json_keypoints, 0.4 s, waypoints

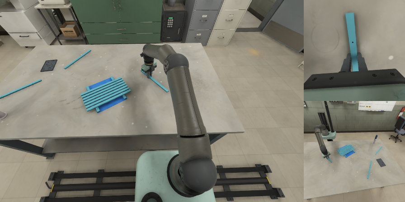R 712 155 12, 0 0 -100, 64 -77 0, 16. Base. Camera 5 149 671, 57 -1 -82, -2 -100 0
{"arm": {"points": [712.7, 155.6, 132.1, 700.4, 169.1, 12.1, 723.8, 141.1, 12.1]}, "base": [0.0, 0.0, 0.000]}

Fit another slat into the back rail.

{"arm": {"points": [702.2, 163.7, 161.4, 695.8, 171.5, 41.4, 707.4, 155.0, 41.4]}}
